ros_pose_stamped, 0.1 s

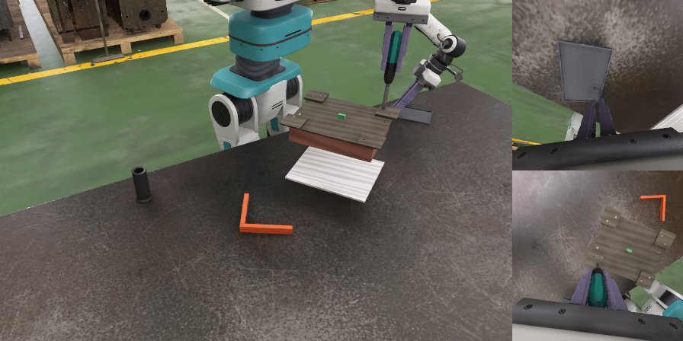R 531 -72 322, 2 -3 -100, -88 -48 0, 27. L 434 242 44, -40 -31 -86, 60 -80 1, 8. Base. Camera 1045 -1125 802, -56 58 -59, 72 69 0
right_pose: {position: {x: 0.5307, y: -0.0715, z: 0.3224}, orientation: {x: 0.860, y: -0.510, z: 0.018, w: 0.008}}
right_gripper: {position: 0.0268}
left_pose: {position: {x: 0.4342, y: 0.2418, z: 0.0438}, orientation: {x: 0.916, y: 0.306, z: -0.246, w: 0.085}}
left_gripper: {position: 0.0080}
base: {forward: 0.0000, left: 0.0000, turn_left: 0.000}

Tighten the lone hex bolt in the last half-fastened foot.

right_pose: {position: {x: 0.5302, y: -0.0721, z: 0.3224}, orientation: {x: 0.778, y: -0.628, z: 0.015, w: 0.015}}
right_gripper: {position: 0.0000}
left_pose: {position: {x: 0.4341, y: 0.2420, z: 0.0436}, orientation: {x: 0.916, y: 0.306, z: -0.246, w: 0.085}}
left_gripper: {position: 0.0090}
base: {forward: 0.0000, left: -0.0001, turn_left: 0.000}
